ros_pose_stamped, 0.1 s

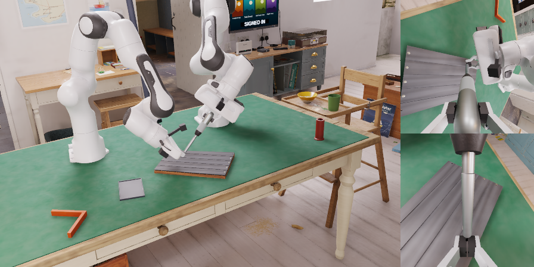R 466 -74 91, 22 69 -69, 97 -25 6, 2. L 494 52 231, -12 -63 -77, -47 -64 60, 30. Camera 1823 -744 797, -81 45 -38, 51 86 -5
right_pose: {position: {x: 0.4663, y: -0.0745, z: 0.0911}, orientation: {x: -0.721, y: -0.570, z: -0.327, w: 0.219}}
right_gripper: {position: 0.0016}
left_pose: {position: {x: 0.4937, y: 0.0518, z: 0.2310}, orientation: {x: 0.905, y: -0.251, z: 0.027, w: 0.341}}
left_gripper: {position: 0.0300}

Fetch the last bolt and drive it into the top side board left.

right_pose: {position: {x: 0.4663, y: -0.0735, z: 0.0914}, orientation: {x: -0.720, y: -0.570, z: -0.328, w: 0.220}}
right_gripper: {position: 0.0166}
left_pose: {position: {x: 0.4936, y: 0.0518, z: 0.2309}, orientation: {x: 0.905, y: -0.251, z: 0.028, w: 0.341}}
left_gripper: {position: 0.0002}
